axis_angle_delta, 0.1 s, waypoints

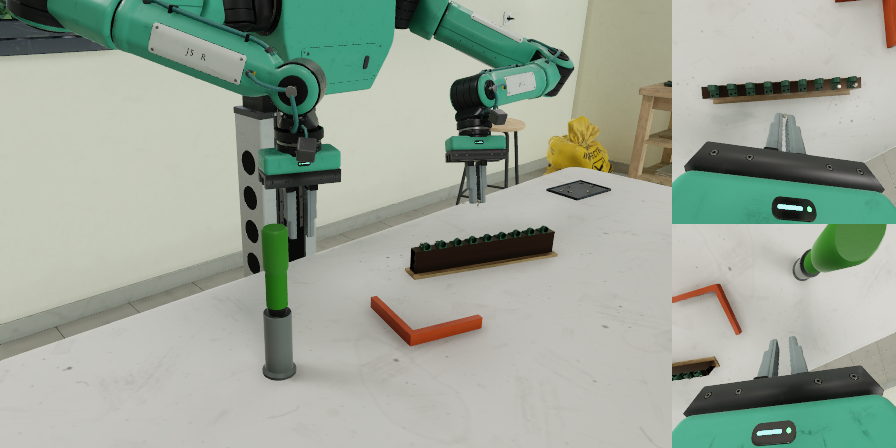R 505 -399 171, 0 0 -100, -36 -93 0, 15. L 492 54 117, 32 -23 -92, -57 -82 0, 6. Base. Camera 1161 -896 500, -70 61 -36, 65 76 0

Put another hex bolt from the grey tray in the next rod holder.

right position: 0.0 0.0 0.0; rotation: 0.37 -0.30 0.88 0.4
left position: 0.3 -3.2 -0.7; rotation: -0.30 -0.58 0.76 5.7; gripper: 0.0
base: 0.0 0.1 0.0
